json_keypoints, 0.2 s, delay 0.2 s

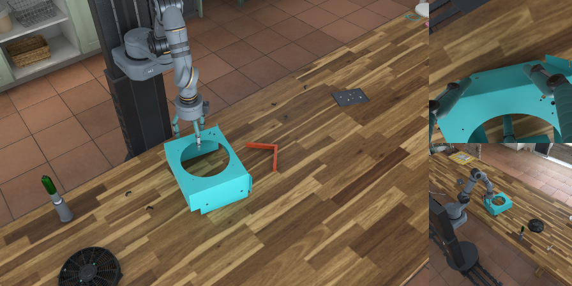R 509 -58 122, 0 0 -100, -29 96 0, 101. Base. Camera 1436 -591 1205, -57 39 -72, 60 80 -4
{"arm": {"points": [509.1, -57.6, 242.4, 526.9, -115.5, 122.5, 491.7, -0.1, 122.3]}, "base": [0.0, 0.0, 0.000]}

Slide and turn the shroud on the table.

{"arm": {"points": [509.1, -57.6, 242.4, 518.9, -89.3, 122.5, 499.8, -26.6, 122.3]}}
